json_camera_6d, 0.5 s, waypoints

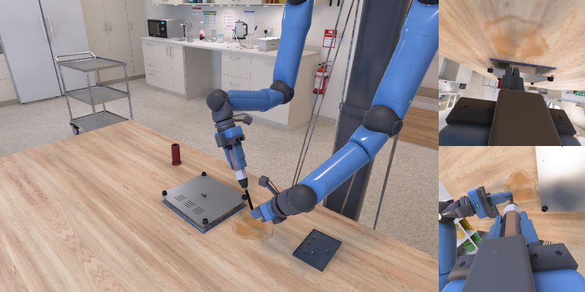R 62 62 977, 31 95 4, -54 14 83, 33. L 121 223 975, -45 37 81, -78 28 -56, 2. Base. Camera 694, 0 -90 -44
{"right": {"position": [0.062, 0.062, 0.977], "rotation": [-0.781, 0.273, -0.561, -0.544, 0.142, 0.827], "gripper": 0.033}, "left": {"position": [0.121, 0.223, 0.975], "rotation": [0.432, 0.887, -0.165, -0.780, 0.275, -0.562], "gripper": 0.002}, "base": [0.000, 0.000, 0.000]}

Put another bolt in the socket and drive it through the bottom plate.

{"right": {"position": [0.063, 0.062, 0.976], "rotation": [-0.781, 0.272, -0.562, -0.542, 0.153, 0.827], "gripper": 0.023}, "left": {"position": [0.119, 0.221, 0.974], "rotation": [0.427, 0.891, -0.156, -0.780, 0.275, -0.562], "gripper": 0.000}, "base": [0.000, 0.000, 0.000]}
